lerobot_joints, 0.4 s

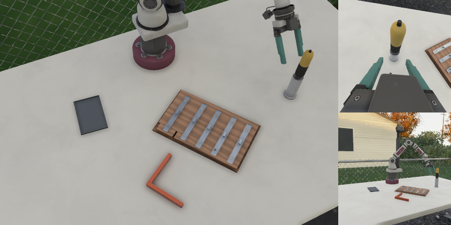R joints -62 34 100 -68 45 90, 344 377 155, 61 4 -79, 7 -100 0, 65. Camera 942 -367 1071, -51 23 -83, 42 91 0
{"j1.pos": -61.9, "j2.pos": 34.3, "j3.pos": 100.0, "j4.pos": -68.3, "j5.pos": 44.6, "j6.pos": 90.3, "grip.pos": 81}

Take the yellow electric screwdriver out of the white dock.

{"j1.pos": -59.0, "j2.pos": 38.8, "j3.pos": 95.8, "j4.pos": -68.6, "j5.pos": 42.7, "j6.pos": 89.7, "grip.pos": 66}
